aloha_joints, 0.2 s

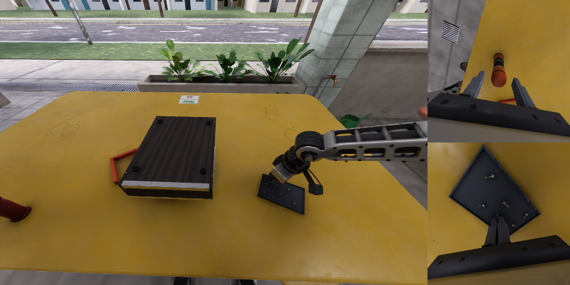R joints 96 54 -126 116 -105 56 -147, 383 -225 16, 9 6 -99, -55 84 0, 2. L joints 91 101 -78 86 -91 103 -96, 278 612 219, 0 0 -100, 99 16 0, 59. Torso joints 366. Base. Head 0 45. Camera 121 0 481, 71 0 -71, 0 -100 0
[1.584, 1.762, -1.355, 1.496, -1.595, 1.798, -1.678, 0.54, 1.674, 0.941, -2.196, 2.028, -1.834, 0.973, -2.567, 0.02, 0.366, 0.000, 0.000, 0.000, 0.000, 0.787]

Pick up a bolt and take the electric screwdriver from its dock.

[1.553, 1.774, -1.401, 1.507, -1.579, 1.721, -1.676, 0.54, 1.670, 0.939, -2.197, 2.025, -1.836, 0.969, -2.567, 0.00, 0.366, 0.000, 0.000, 0.000, 0.003, 0.787]
